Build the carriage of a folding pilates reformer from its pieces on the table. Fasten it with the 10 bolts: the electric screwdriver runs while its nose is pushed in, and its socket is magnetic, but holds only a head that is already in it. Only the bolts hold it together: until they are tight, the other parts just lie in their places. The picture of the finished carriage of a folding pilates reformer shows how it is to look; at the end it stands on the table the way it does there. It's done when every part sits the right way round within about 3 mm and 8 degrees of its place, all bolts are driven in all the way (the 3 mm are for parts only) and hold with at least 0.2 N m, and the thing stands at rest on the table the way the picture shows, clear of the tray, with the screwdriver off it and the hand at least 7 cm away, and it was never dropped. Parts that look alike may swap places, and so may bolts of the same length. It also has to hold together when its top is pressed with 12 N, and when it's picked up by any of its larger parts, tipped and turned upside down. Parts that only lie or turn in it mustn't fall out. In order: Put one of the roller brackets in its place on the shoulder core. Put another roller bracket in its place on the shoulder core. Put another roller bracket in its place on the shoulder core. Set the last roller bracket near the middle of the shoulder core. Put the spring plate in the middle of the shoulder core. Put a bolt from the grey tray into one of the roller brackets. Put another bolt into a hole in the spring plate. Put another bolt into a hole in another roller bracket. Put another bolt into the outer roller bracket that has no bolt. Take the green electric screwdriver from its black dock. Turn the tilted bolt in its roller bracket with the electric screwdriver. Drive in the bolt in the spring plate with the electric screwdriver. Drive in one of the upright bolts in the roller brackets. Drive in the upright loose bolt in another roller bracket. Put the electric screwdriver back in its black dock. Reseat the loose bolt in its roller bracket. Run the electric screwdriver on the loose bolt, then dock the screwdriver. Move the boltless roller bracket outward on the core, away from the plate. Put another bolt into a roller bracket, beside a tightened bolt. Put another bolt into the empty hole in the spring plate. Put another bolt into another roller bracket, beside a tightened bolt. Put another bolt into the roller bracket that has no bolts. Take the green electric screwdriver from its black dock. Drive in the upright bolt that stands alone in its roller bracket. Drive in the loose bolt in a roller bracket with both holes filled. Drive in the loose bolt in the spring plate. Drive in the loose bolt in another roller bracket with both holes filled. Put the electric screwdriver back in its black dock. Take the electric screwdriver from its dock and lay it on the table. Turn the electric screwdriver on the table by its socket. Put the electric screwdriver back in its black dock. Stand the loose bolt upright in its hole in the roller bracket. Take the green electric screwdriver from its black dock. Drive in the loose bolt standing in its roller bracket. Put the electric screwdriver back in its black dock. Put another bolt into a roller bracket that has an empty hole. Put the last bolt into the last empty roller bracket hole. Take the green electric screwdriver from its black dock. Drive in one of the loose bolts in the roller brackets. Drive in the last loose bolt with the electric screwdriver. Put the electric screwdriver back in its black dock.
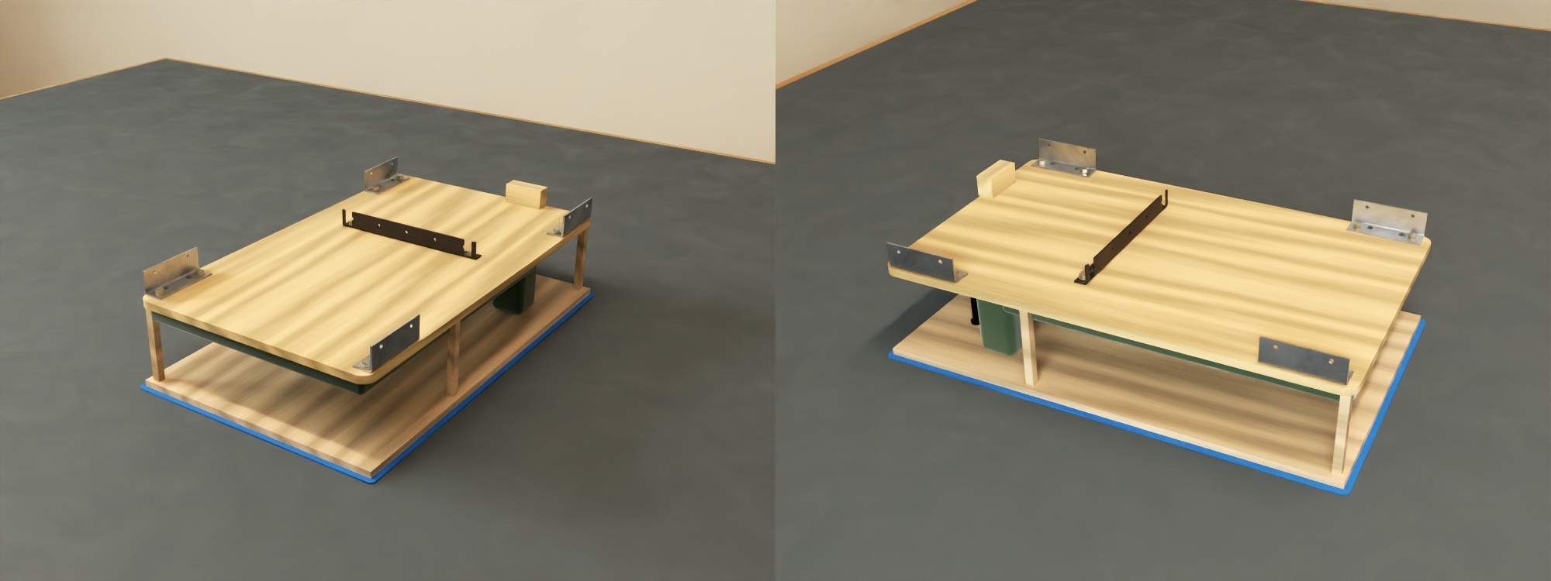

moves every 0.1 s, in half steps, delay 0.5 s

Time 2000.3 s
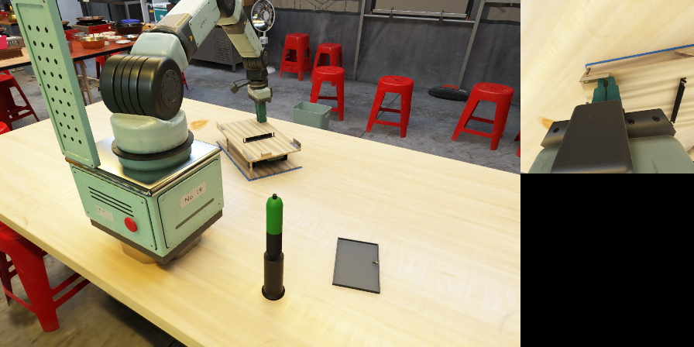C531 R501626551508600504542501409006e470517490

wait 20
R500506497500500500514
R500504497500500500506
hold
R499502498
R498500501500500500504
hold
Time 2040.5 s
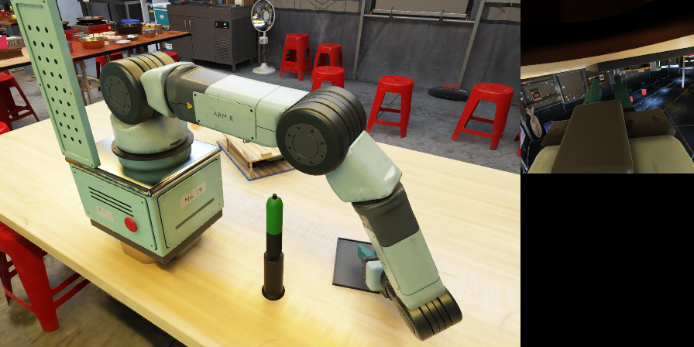C531 R559635388492535593400500491027e521549356

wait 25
R500500500500500500484
R500502500
R500506500
R500512500
R500514500
R500516500
R498514501
R500510503
hold
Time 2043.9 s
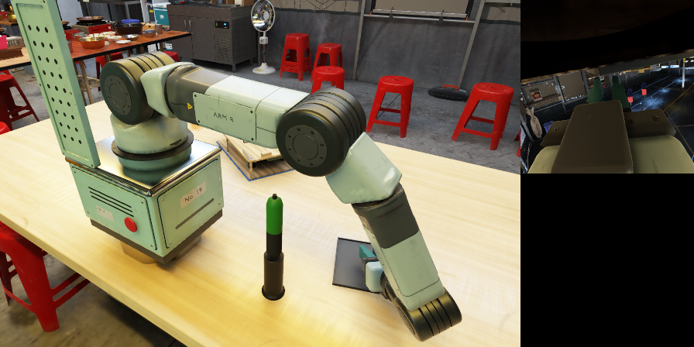C531 R559636388492535593400500491011e521550356

R500502500
R499500498500500500489
hold
R500500500
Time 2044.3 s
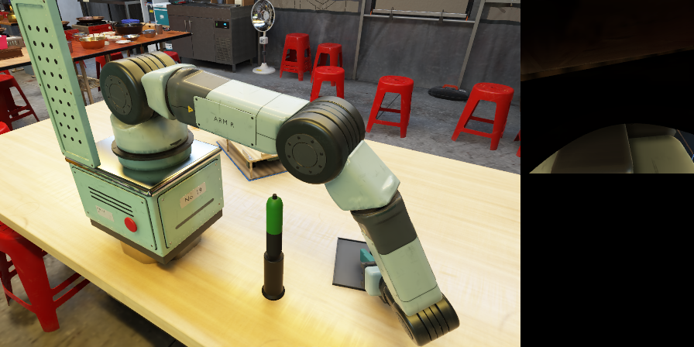C531 R558639388492535593400500491011e521553356

hold
hold
hold
hold
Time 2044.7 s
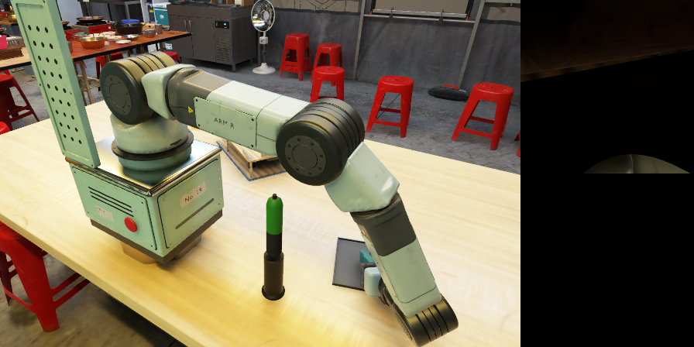C531 R559639388492535593400500491006e521553356

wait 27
R500498500
R500494500
R501486502
R503476503498502501500
R504466507497502503500
R504460517494504505500
R508452533490508506500
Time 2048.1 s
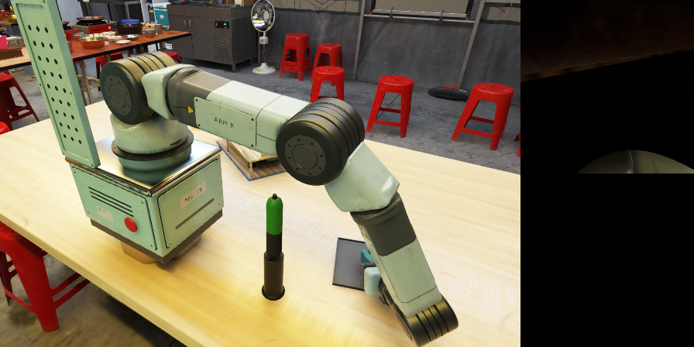C531 R559639388492535593400500491006e521552356

R514444549485512508500
R517440559482516510500
R517436568479518513500
R516434573478520511500
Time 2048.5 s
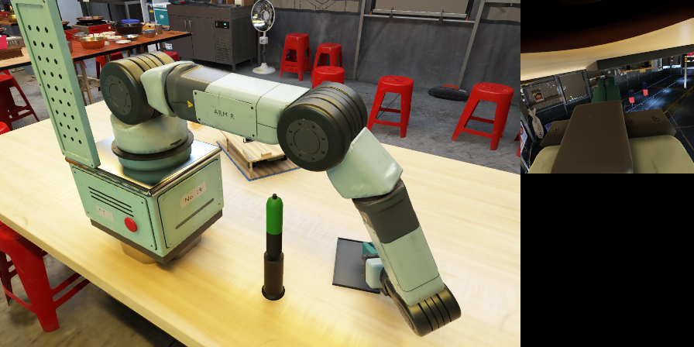C531 R559632390493537593400498493006e522544357

R519430576478520511500
R520432575478520511500
R521434572481518511500
R518436575481518511500
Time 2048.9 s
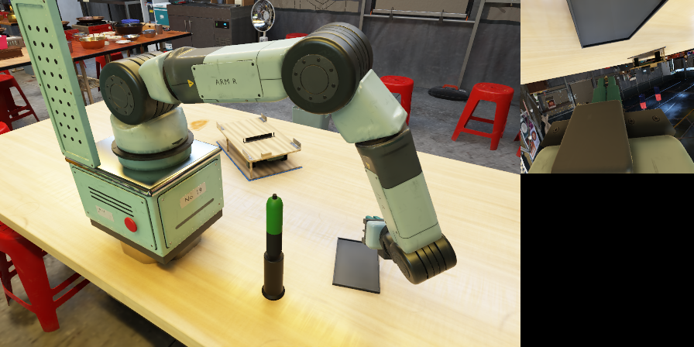C531 R562620402499548588400491504006e522523365

R516442576479520510500
R509452577479520510500
R493462580481518509500
R476476582481518509500
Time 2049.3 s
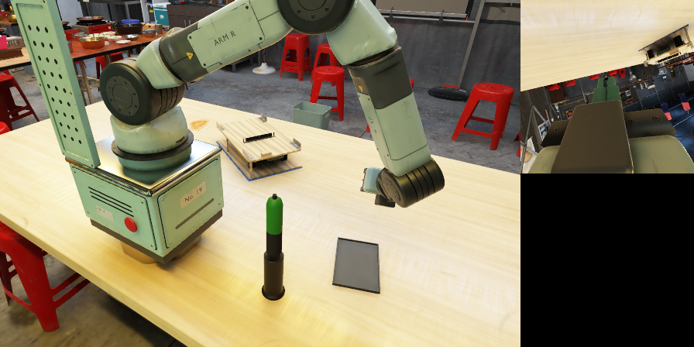C531 R566606417507561579403485520006e519502380

R462492584482518510500
R453500589481518511500
R446502590481516511500
R445502586481516511500
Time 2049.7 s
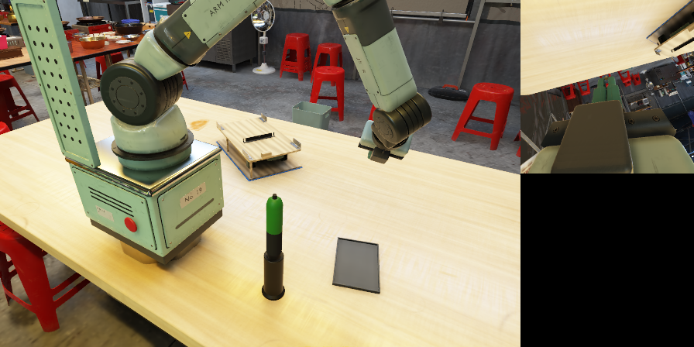C531 R567596434512572568408482536006e512487397

R443502590481516511500
R443504590481516511500
R443504587482516513500
R439508580482518513500
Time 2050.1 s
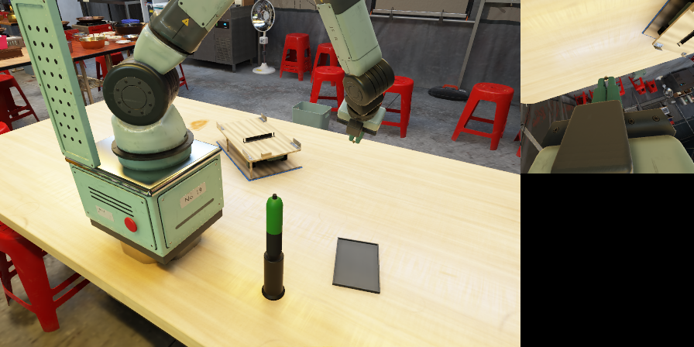C531 R558595452514582556415481550006e505479411

R434512571479516513500
R425520560478516514500
R421526543481518514500
R410534531481518514500
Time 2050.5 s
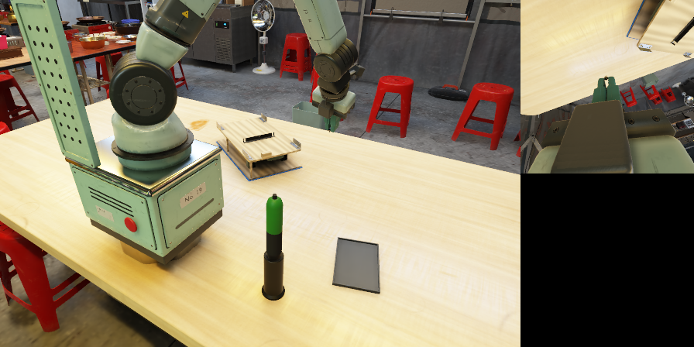C531 R546596470513590542424482562006e496475428

R405536522479518516500
R403540516478518514500
R401544512478520514500
R403546510478520514500
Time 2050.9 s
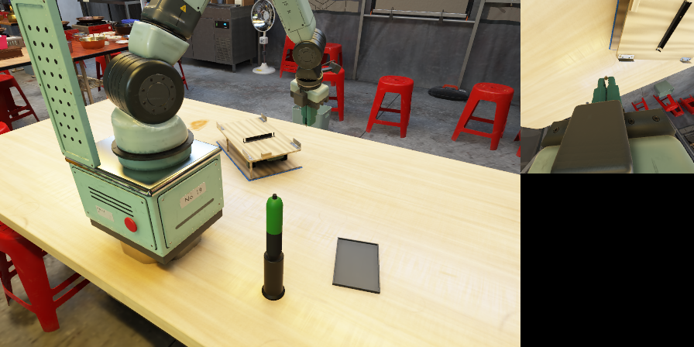C531 R531600483508596528433485573006e485476446

R407548512479518513500e430540575
R416546513481516511500e421548577
R435542511485512508500e433548564
R458536507491508505500e457540545
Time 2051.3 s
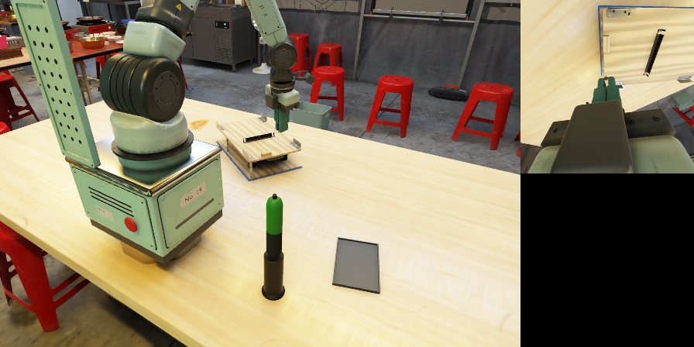C531 R511608486501599512445490583006e473479461

R479532503494504502500
R492524499497502503500
R497518500
R500510500
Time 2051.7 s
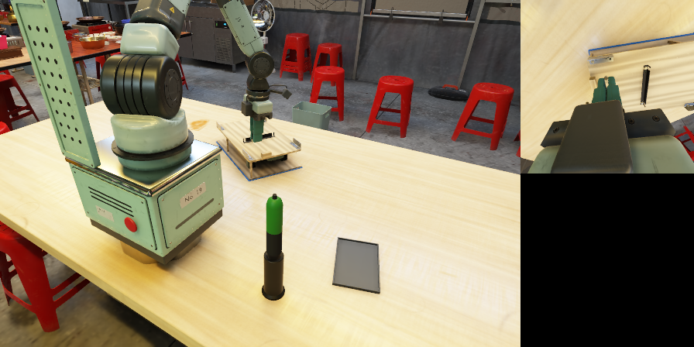C531 R494617488494600499456498590006e458488475

R502504499
hold
hold
hold
